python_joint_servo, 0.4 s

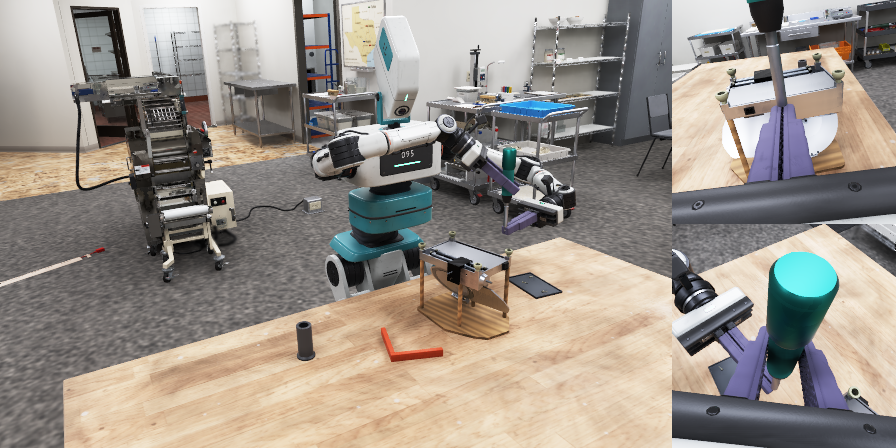R joints 109 18 -86 107 -109 61 54, 493 122 342, 55 54 -64, 71 -70 1, 31. L joints 47 59 -55 93 -31 57 -85, 481 121 213, 9 -98 -17, -100 -9 0, 1. Torso joints 316. Base. Camera 1533 -942 768, -85 41 -34, 45 89 -5
right.servo_j([1.894, 0.316, -1.493, 1.866, -1.897, 1.060, 0.943])
right.gripper.move(0.031)
left.servo_j([0.827, 1.031, -0.952, 1.630, -0.539, 0.998, -1.492])
left.gripper.move(0.001)
torso.move(0.316)
base.move(0.000, 0.000, 0.000)

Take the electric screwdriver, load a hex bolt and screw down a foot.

right.servo_j([1.900, 0.314, -1.488, 1.861, -1.888, 1.068, 0.939])
right.gripper.move(0.000)
left.servo_j([0.821, 1.030, -0.947, 1.632, -0.531, 0.997, -1.498])
left.gripper.move(0.000)
